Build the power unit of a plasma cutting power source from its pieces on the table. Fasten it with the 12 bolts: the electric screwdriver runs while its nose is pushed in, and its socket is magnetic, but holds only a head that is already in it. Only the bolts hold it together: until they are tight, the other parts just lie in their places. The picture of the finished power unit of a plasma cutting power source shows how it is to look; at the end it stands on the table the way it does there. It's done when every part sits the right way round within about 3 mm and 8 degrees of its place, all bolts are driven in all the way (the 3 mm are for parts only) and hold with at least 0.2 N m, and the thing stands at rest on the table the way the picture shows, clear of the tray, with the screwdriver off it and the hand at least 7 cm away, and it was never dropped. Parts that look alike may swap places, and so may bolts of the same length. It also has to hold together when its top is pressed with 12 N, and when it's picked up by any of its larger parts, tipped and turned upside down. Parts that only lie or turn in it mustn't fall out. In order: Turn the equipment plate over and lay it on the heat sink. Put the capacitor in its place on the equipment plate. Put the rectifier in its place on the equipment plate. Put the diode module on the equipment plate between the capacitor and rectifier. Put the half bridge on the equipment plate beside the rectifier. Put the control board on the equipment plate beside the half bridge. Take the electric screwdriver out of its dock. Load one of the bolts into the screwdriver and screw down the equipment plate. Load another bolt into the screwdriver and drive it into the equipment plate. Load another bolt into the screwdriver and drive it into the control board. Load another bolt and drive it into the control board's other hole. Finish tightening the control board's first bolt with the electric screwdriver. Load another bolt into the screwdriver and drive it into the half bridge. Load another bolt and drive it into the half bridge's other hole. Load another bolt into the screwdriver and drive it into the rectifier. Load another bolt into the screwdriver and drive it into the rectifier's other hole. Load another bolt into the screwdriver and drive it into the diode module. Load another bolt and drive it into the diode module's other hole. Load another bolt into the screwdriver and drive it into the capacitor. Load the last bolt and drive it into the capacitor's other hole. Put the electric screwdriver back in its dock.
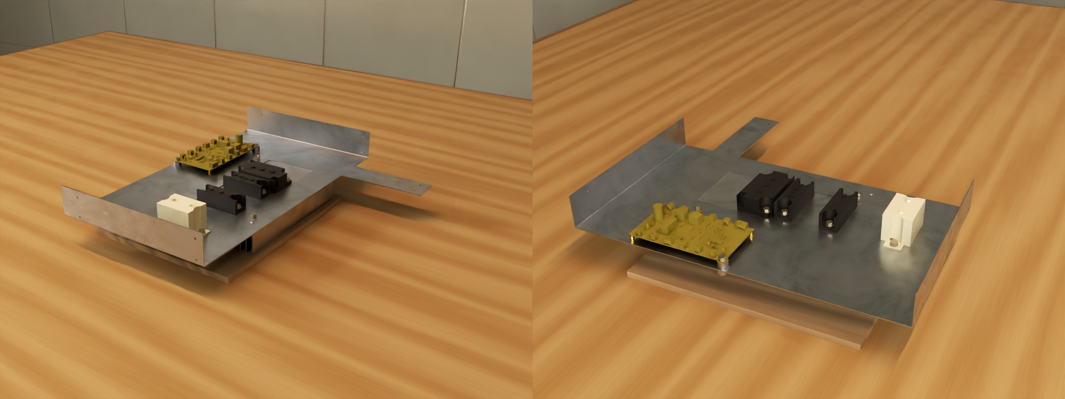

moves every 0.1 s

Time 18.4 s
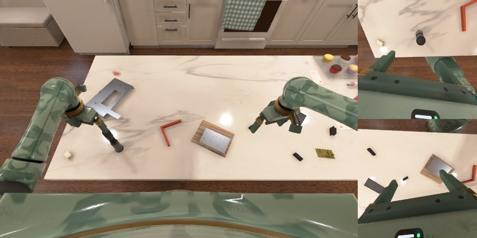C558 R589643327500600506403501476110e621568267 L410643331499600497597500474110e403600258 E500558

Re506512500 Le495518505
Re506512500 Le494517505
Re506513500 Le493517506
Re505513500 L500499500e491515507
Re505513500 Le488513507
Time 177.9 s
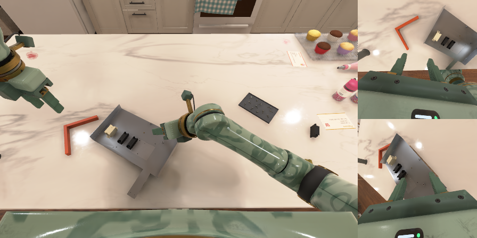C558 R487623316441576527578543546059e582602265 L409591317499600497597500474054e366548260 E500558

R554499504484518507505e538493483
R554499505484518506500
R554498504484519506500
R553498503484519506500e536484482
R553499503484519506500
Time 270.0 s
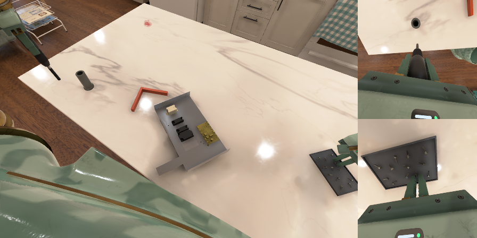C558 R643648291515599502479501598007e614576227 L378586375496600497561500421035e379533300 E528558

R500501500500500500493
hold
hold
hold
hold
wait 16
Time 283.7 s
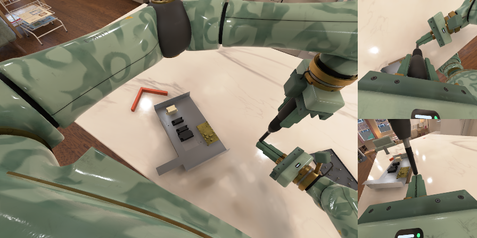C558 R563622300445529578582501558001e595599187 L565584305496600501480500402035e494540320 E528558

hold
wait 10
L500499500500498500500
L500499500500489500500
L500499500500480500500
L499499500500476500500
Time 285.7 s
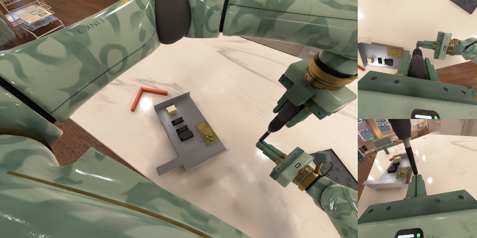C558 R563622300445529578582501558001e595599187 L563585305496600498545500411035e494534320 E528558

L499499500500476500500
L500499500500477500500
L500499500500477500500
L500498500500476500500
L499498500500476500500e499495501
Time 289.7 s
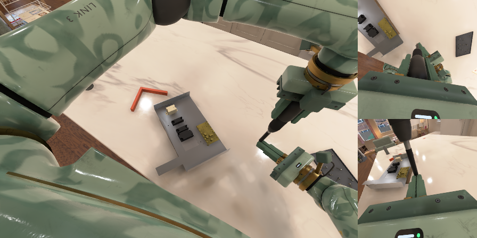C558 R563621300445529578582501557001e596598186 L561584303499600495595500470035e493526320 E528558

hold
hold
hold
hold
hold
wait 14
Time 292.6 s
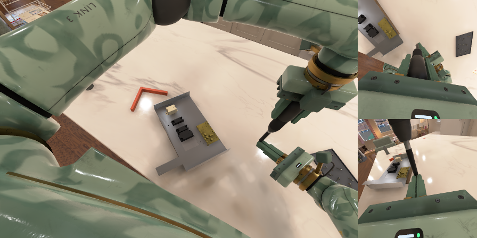C558 R563621300445529578582501557001e596598186 L561584303499600495595500470035e493526320 E528558

hold
hold
hold
R499499499500500500514
R499499499500500500508
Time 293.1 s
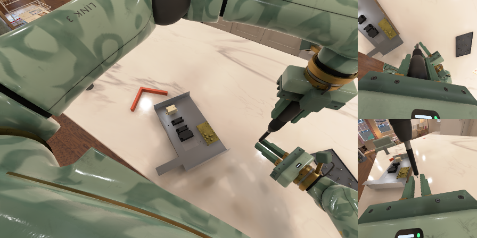C558 R562621300445529578582501557015e596598186 L561584304499600496595500470035e493526320 E528558

hold
hold
hold
L499496500
L499493500
R501499498 L495489501499501500500
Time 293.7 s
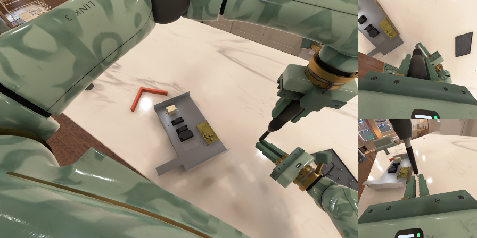C558 R562621300445529578582501557009e596598186 L561583304499600496595500470035e493525320 E528558

R502499496 L489486503500503500500
R506498493501499497500 L478487507500506500500
R511497491502497492500 L467491511500509500500
R519498490504494482500 L458494515500512500500
R526499490506491473500 L452497517500513501500
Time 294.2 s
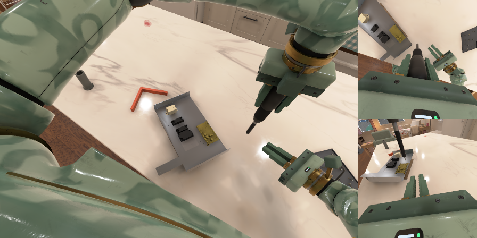C558 R568620296446535577578487561009e600594183 L547578309499600496590499457035e480522328 E528558

R531500492508487466500 L451500516499513501500
R535501493509483461500 L451502515499514501500e453510516
R536503493509481460500 L451504516500514501500
R535504492508479462500 L452507517500513501500
R535505492507476463500 L452510516500513501500
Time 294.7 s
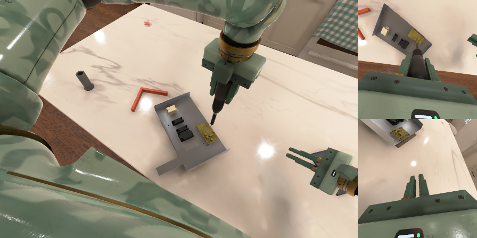C558 R587624291456559568527437572009e610585185 L522581319498600496577499436035e454527337 E528558

R537505492506475464500 L453511515500514501500
R537507491505473465500e510491509 L454513516500514501500
R538508490504470466500 L455515516500513501500
R537508491502469468500 L457518515500512501500
R537508492501468470500 L460521514499511501500e459522490
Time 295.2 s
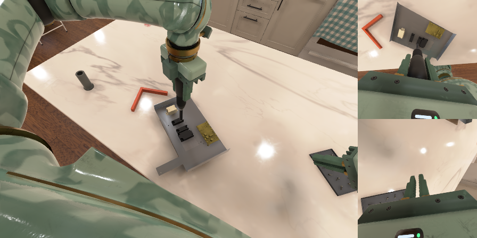C558 R609628286468579553446439558009e615579190 L498589328496600497558500419035e428536336 E528558

R537510492500465472500 L470522510499508501500
R537512492499463473500 L481522506500505500500
R538513491498463475500 L491519502
R537513491497462477500 L497514499500501500500
R537514491495460479500 L499508499
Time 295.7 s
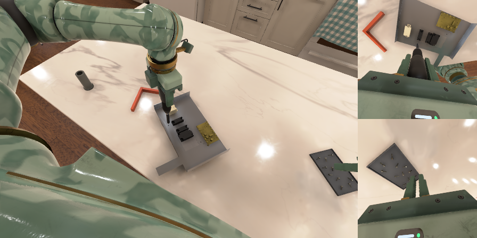C558 R631633282480592533402479502009e618577200 L489600332496600497551499414035e418544332 E528558

R537515491494461481500 L499504500
R534516491493464484500 L499501500
R527516492494470487500 L500499500
R517516495496480491500
R508515498498489495500
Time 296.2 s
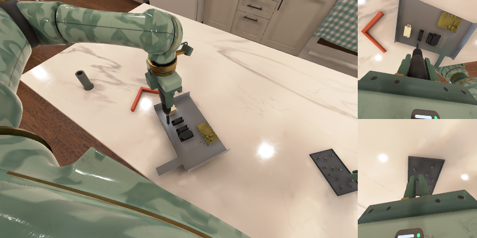C558 R647641279491599514416500446009e617577211 L489601332496600497551499414035e418545332 E528558

R502511500499496498500
R500507501
hold
R499501500
hold
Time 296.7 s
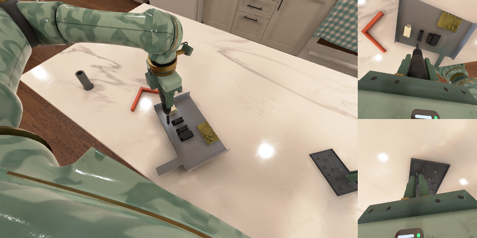C558 R648645280492599512418501443009e616579213 L489601332496600497551499414035e418545332 E528558

hold
hold
hold
hold
R500499499
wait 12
L499498499
L498499499
L499501500
L500502500
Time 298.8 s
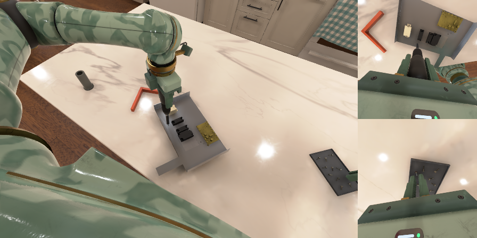C558 R648645279493599512418501443009e616579212 L488602332496600497551499414035e417545332 E528558

L500502500
L500502499
L499501499
L499500499
L500500499
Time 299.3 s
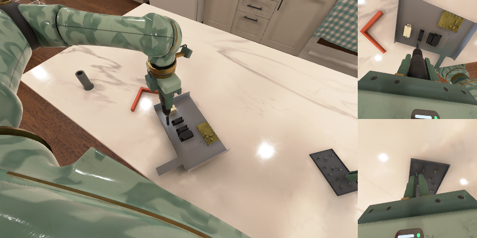C558 R648645279493599512418501443009e616579212 L488603332496600497551499414035e417546332 E528558

L500501500
L500501500
hold
L500500499
L500501499
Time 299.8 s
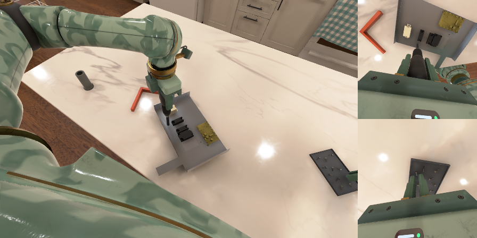C558 R648645279493599512418501443009e616579212 L488604332496600497551499414035e418546332 E528558

hold
L499500500
L499500499
L499501499
hold
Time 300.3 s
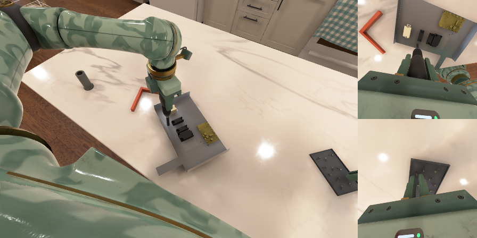C558 R648645279493599512418501443009e616579212 L488605332496600497551499414035e417547332 E528558

L500500500
hold
hold
hold
hold
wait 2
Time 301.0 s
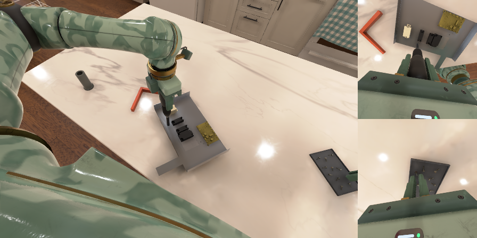C558 R648645279492599512418501443009e616579212 L488605332496600497551499414035e418547332 E528558

Le502491502
hold
hold
hold
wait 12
L499499499
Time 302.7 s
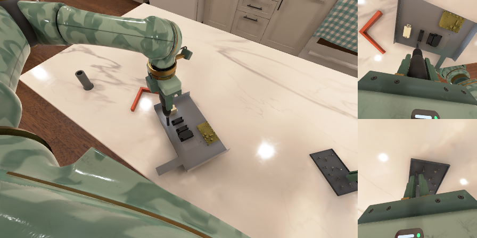C558 R648645279492599512418501443009e616578212 L488604332496600497551499414035e418544332 E528558

L499498499
hold
hold
hold
L500500500
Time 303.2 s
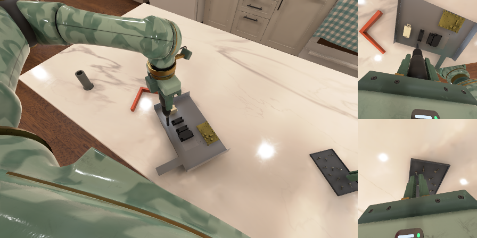C558 R648645279493599512418501443009e616578212 L488604332496600497551499414035e417544332 E528558

hold
L499500499
hold
hold
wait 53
L500501500
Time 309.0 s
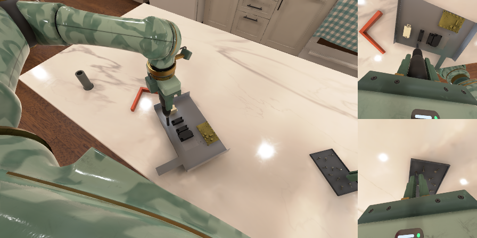C558 R648645279493599512418501443009e616578212 L488604332496600497551499414035e417544332 E528558

L500502500
hold
L499502499
hold
L499502499
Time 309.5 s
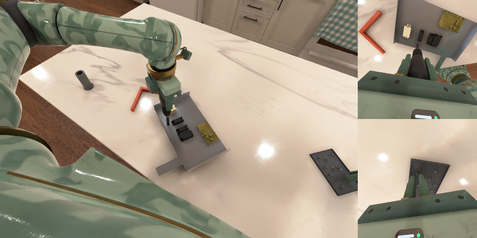C558 R648645279493599512418501443009e616578212 L488605332496600497551499414035e417544332 E528558

hold
L500503500
hold
hold
hold
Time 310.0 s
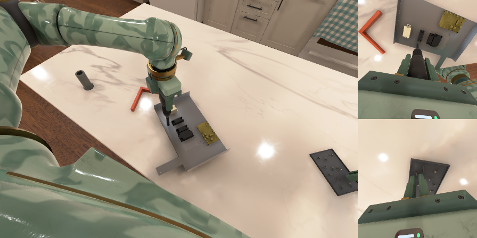C558 R648645279492599512418501443009e616578212 L488605332496600497551499414035e418544332 E528558

L499502499
hold
L499503499
hold
hold
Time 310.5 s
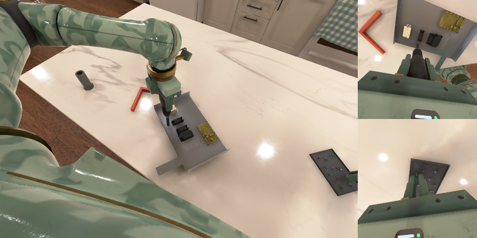C558 R648645279493599512418501443009e616578212 L488605332496600497551500414035e417545332 E528558

hold
hold
hold
hold
Le502496501
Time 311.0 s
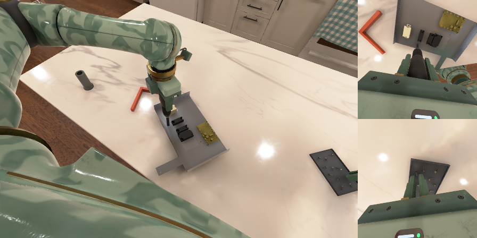C558 R648645279493599512418501443009e616578212 L488605332496600497551500414035e417545332 E528558

hold
R500500500 L500502500
R499501500500499500500
R499502500 L499503499
R499503500
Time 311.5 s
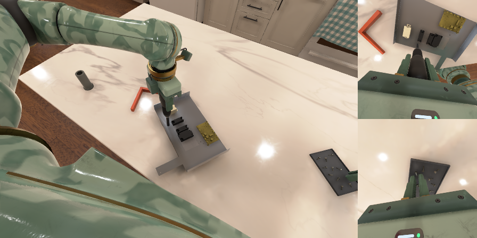C558 R648645279492599512418501442009e616579212 L488606332496600497551499414035e418543332 E528558

R499503500
R499504500
R500504500 L500503500
R500503500
hold
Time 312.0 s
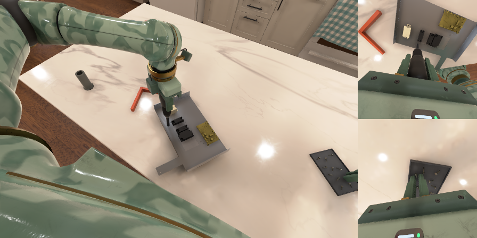C558 R648647279492599512418501442009e615579213 L488606332496600497551499414035e418544332 E528558

R499501500
R500501500500500499491
L499503499
hold
hold
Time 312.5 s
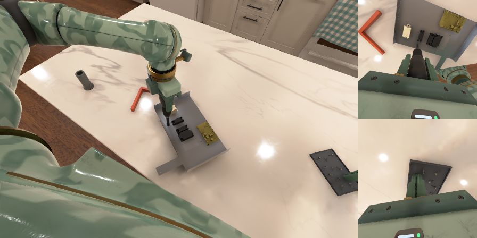C558 R648647280493599512418501442001e615580213 L488606332497600497551499414035e418544332 E528558

hold
L500503500500500501500
hold
hold
hold
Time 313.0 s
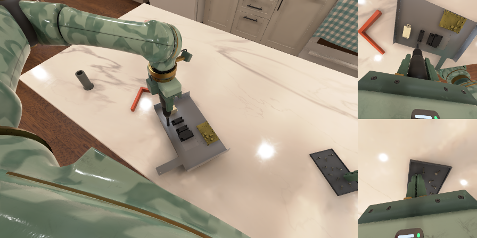C558 R648647280493599512418501442001e615580213 L488606332496600497551500414034e418544333 E528558

hold
hold
L499503500
hold
hold
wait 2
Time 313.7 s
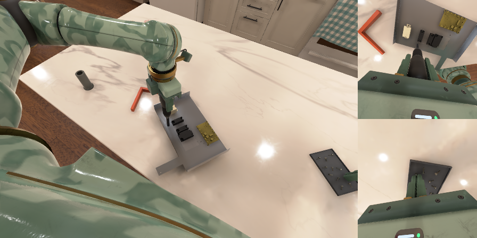C558 R648647280493599512418501442001e615580213 L488606332496600497551500414034e418544332 E528558

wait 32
R500500500
R500497500 L499501500
R499493501500501501500 L499498500
R496486501501504502500 L499494499
R491482502502510504500 L500488498
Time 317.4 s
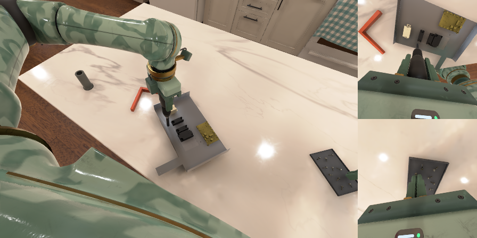C558 R646643279492599514416501446001e616579211 L488605331496600497551500414034e418543332 E528558

R482481504504520508500 L505479497500502501500
R473482507506529512500 L513476495500504500500
R467483510507535515500 L522477493500506500500
R463483511506538518500 L529478491500507500500
R461485511505539521500 L533479490500509500500
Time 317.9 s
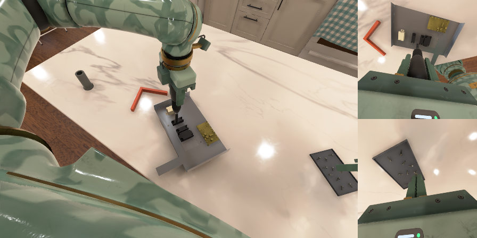C558 R630634283482593532402480503001e617578202 L499593328495600497542500409034e427537335 E528558

R461486511504539523500 L535480489500510499500
R462487510503537525500 L535482488500510499500
R461487510502536527500e493507484 L536483488501509499500
R461489509500535529500 L536484488501509500500
R462491509499532529500 L535486488500510500500
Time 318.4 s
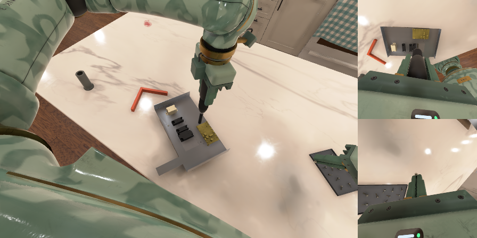C558 R608629288469579552445440558001e615581193 L519585322495600499525500403034e448531337 E528558

R461491510498531531500 L535488488500510499500
R461491510497530533500 L534488488500510499500
R462491509496528534500 L534489488500510499500e535499493
R462493508495526535500 L534490487500510499500
R462494508494523536500 L534492488501509499500
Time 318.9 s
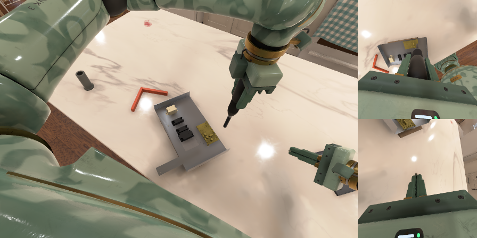C558 R586625294456560567524436573001e609587188 L539580315495600499506500400034e468529334 E528558

R462494509493521538500 L535492488501510499500
R463495509492520539500e478521497 L535494488500510500500
R464497508492517538500 L535495489500510500500
R466498507492514536500 L534497489501510499500
R471499505493511531500 L532498489501509499500
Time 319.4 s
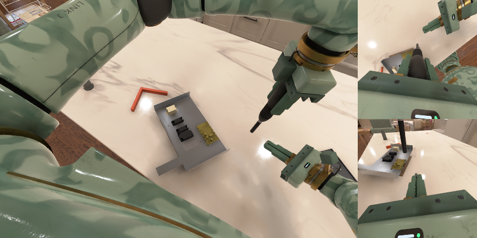C558 R566622299446535576577484562001e598597187 L558577308495600501487500401034e487529325 E528558

R479500503495507523500 L527502490500507499500
R488500502497504514500 L520505493500505499500
R495499501 L511508497500503499500
L504509500
L500507501
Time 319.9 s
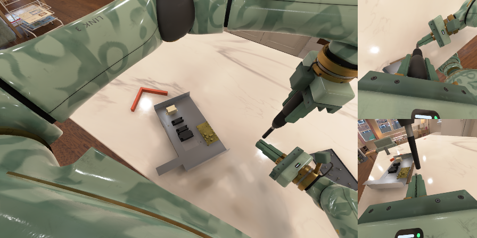C558 R562621300444528578581501558001e593600187 L566581306495600501480500402034e495532319 E528558

R499500500500500500500 L499504500
hold
hold
R500499499
L500499500
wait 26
L499499499
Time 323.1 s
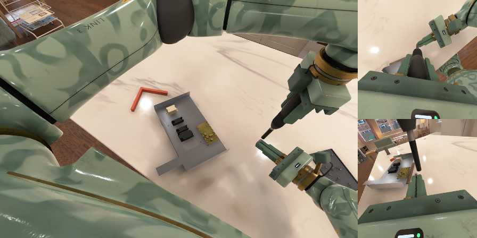C558 R562621300444528578581501558001e593600187 L566582306496600501480500402034e495533320 E528558

L498499498
L497499498
L496500497
L495501496
L496501497
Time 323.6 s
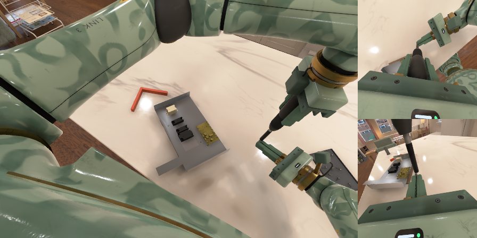C558 R562621300444528578581501558001e593600187 L565583305496600501480500402034e494533320 E528558

L498501499
hold
L500501499
hold
L499500499
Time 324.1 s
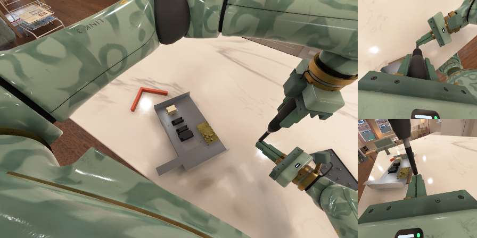C558 R562621300444528578581501558001e593600187 L564584304496600501480500402034e494534321 E528558

L499500500
hold
hold
hold
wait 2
Le500489499
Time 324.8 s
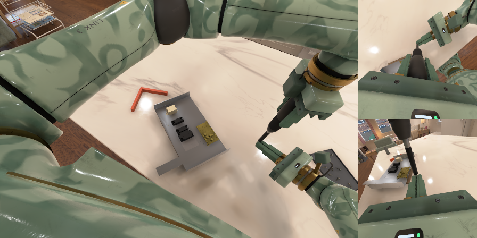C558 R562622300444529578581501558001e593600187 L564584305496600501480500402034e494534321 E528558

hold
hold
hold
hold
hold
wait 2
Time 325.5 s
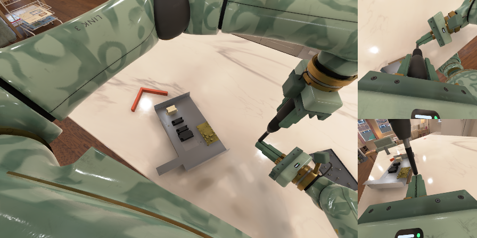C558 R562622301444529578581501558001e593600187 L564585305496600501480500402034e494532321 E528558

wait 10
L500499499501499500500
L500499499501490500500
L500499499500481500500
L499499500500477500500
L499499500500476500500
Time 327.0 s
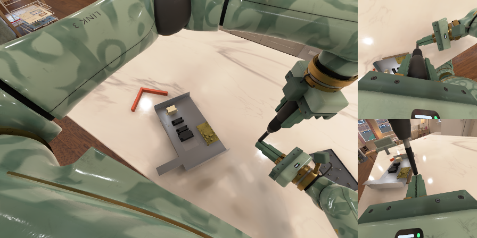C558 R562622301444528578581501558001e593600187 L564585305495600500504500400034e494530320 E528558

L499499500500476500500
L500499499500476500500
L500499499500476500500
L499499499500476500500
L499499499500476500500
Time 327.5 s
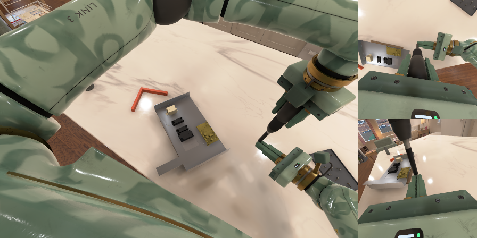C558 R562622301444528578581501558001e593600187 L562585305496600498548500412034e494525320 E528558

L499498500500476500500
L500498500500476500500
L500498499500477500500
L500497499500476500500
L500498499500476500500
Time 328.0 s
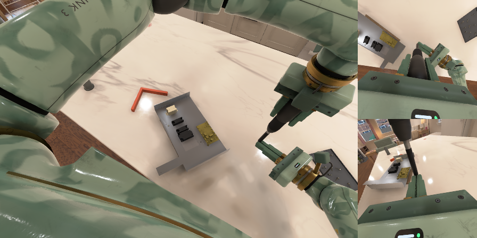C558 R562622301444528578581501558001e593600187 L561585304497600496582500443034e494521319 E528558

L499498499500476500500
L499498499500478500500
L499499500500487500500
hold
R500499500 L500499500
